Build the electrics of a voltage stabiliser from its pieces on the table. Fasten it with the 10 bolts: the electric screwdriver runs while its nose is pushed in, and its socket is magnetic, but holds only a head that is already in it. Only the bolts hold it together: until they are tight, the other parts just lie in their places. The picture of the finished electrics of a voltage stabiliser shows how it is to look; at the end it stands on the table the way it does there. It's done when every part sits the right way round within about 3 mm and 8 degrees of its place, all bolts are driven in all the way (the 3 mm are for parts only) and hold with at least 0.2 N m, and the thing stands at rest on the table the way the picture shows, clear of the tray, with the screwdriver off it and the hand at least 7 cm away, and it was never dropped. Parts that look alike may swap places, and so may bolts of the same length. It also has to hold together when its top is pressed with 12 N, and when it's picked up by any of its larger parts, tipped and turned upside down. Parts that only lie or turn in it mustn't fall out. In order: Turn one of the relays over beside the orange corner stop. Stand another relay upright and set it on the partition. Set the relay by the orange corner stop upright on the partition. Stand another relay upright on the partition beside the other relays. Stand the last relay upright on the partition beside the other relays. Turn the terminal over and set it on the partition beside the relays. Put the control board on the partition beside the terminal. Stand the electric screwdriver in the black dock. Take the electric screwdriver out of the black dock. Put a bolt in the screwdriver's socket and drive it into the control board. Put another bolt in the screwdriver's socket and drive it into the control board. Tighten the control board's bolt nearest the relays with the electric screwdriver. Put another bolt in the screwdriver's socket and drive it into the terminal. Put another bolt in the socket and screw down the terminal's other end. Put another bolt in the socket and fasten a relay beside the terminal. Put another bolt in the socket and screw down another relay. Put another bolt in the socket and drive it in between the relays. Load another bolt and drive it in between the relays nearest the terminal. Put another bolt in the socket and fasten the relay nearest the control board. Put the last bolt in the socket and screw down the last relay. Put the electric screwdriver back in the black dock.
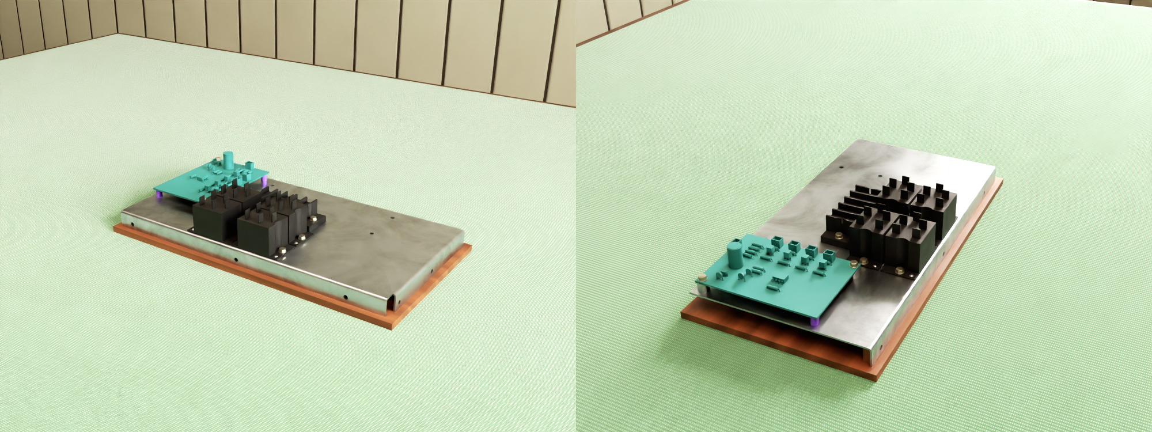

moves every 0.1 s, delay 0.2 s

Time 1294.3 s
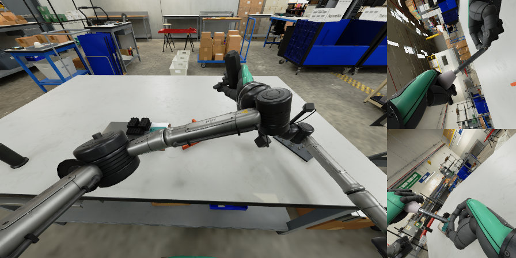C544 R545575343405492470470500595000t518540606i519552608m507544563r490543556l478542551e605582250 L524546349434530569432516429000t516438616i522453618m505468616r490463575l477464572e459558293 E502529

Ri503486489 L504496501498500504500
L505496501498500504500e505489502
L505497501498500504500
L505496501498500505500e505490503
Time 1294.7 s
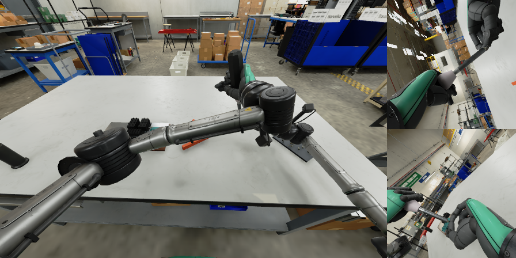C543 R545575343405492470470500596000t518540606i519552608m507544563r490543556l478542551e604582250 L525546349433529569431513428000t516438616i522453618m505468616r490463575l477464572e460556293 E502529

L505496501498500505500
R500498500 L505496501499500505500e505490502
L505496501499500504500
L504497501498500504500e505490501
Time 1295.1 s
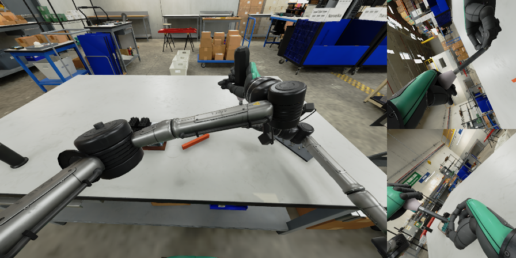C544 R544575343405492470470500595000t518540606i519552608m507544563r490543556l478542551e605582250 L528544350431525568431505428000t516438616i522453618m505468616r490463575l477464572e462551294 E502529

L504497501498500505500
L505497501498500505500e506490500
R500499499 L505498501498500505500
L505497500498500505500e506490500
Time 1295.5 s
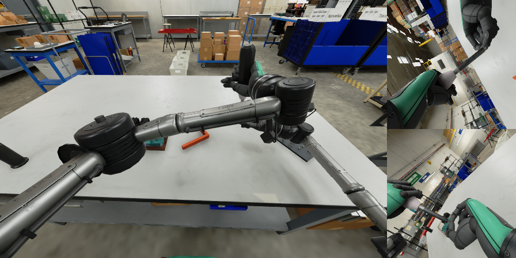C544 R544575343405492470470500595000t517540606i519552608m507544563r490543556l478542551e605582250 L530543351430521568430499428000t516438616i522453618m505468616r490463575l477464572e465548294 E502529

L503498500
L501498500e500491501
Rt502512493
hold
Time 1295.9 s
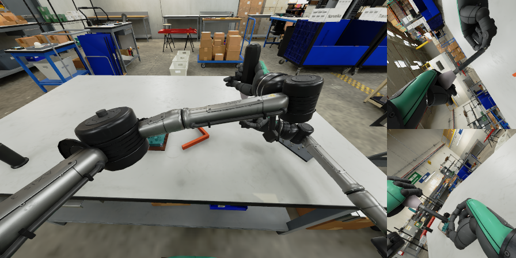C543 R544575343405492470470500595000t517540606i519552608m507544563r490543556l478542551e604582250 L531543351428519567431493428000t516438616i522453618m505468616r490463575l477464572e467544295 E502529

L500500499500500500500
hold
hold
hold
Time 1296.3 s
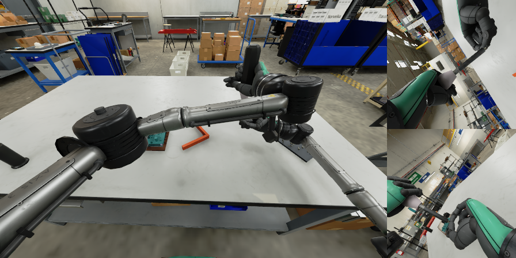C543 R545575343405492470470500596000t517540606i519552608m507544563r490543556l478542551e604582250 L532543351428518567431493428000t516438616i522453618m505468616r490463575l477464572e467543295 E502529

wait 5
L499498499
hold
L500499500
L500499500
L501499501500506500500
L502498503501513501500
L503498504502516501500
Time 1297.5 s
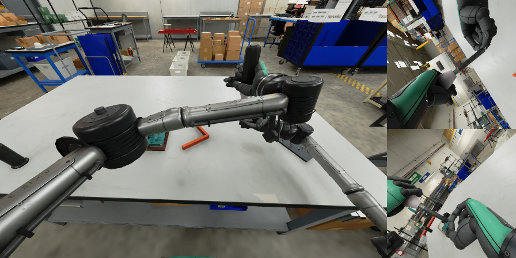C543 R545575343405492470470500596000t517540606i519552608m507544563r490543556l478542551e604582250 L532543351428519567431493428000t516438616i522453618m505468616r490463575l477464572e467543295 E502529

L504498504502517500500
L504499504502517500500
L504498503502517500500
L505498503502517501500
